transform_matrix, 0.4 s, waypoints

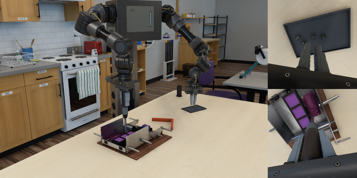R 550 -354 202, 0 0 -100, -99 -11 0, 30. L 399 254 49, 0 -1 -100, 44 90 -1, 9. Base. Camera 1646 -928 602, -84 48 -26, 50 87 -2
right matrix: 0.107 -0.994 -0.003 0.550 -0.994 -0.107 -0.001 -0.354 0.000 0.003 -1.000 0.202; gripper: 0.030
left matrix: -0.898 0.440 -0.002 0.399 0.440 0.898 -0.005 0.254 -0.001 -0.006 -1.000 0.049; gripper: 0.009
base: 0.000 0.000 0.000

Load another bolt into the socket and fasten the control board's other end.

right matrix: 0.107 -0.994 -0.003 0.550 -0.994 -0.107 0.000 -0.354 0.000 0.003 -1.000 0.203; gripper: 0.000
left matrix: -0.904 0.428 0.003 0.397 0.428 0.904 -0.001 0.254 -0.003 0.000 -1.000 0.038; gripper: 0.010
